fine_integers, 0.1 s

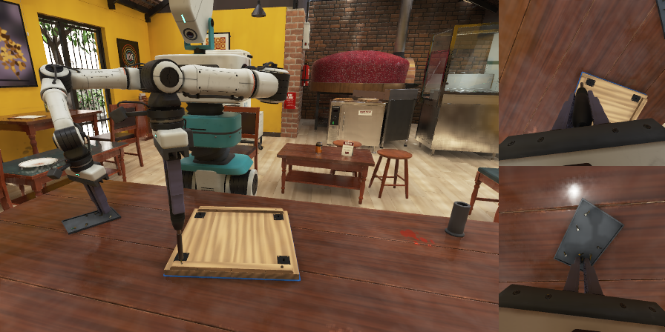R 403 -222 20, -25 5 -97, -20 -98 0, 10. L 601 163 180, -1 2 -100, -77 -64 -1, 30. Base. Camera 1079 442 440, -92 -23 -31, -24 97 1
40329,-22219,2024,-30770,3178,4020,1001,60097,16267,17959,-28308,13284,289,2999,0,0,0

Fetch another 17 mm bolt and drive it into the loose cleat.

40284,-22231,2022,-30772,3189,4029,1001,60124,16472,18055,-28315,13301,230,0,-1,4,0
